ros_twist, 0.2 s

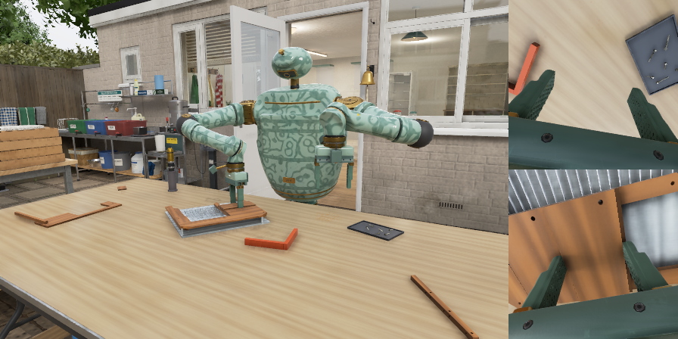R 428 -85 806, 4 4 -100, -55 -83 -5, 67. L 440 299 921, 0 0 -100, -50 86 -1, 86. Base. Camera 1480 674 1182, -83 -53 -19, -54 84 -2

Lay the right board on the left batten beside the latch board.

right_twist: {linear: {x: 0.002, y: 0.001, z: 0.008}, angular: {x: 0.00, y: 0.00, z: 0.00}}
right_gripper: {position: 0.063}
left_twist: {linear: {x: 0.000, y: 0.000, z: 0.000}, angular: {x: 0.00, y: 0.00, z: 0.00}}
left_gripper: {position: 0.086}
cmd_vel: {linear: {x: 0.000, y: 0.000}, angular: {z: 0.00}}
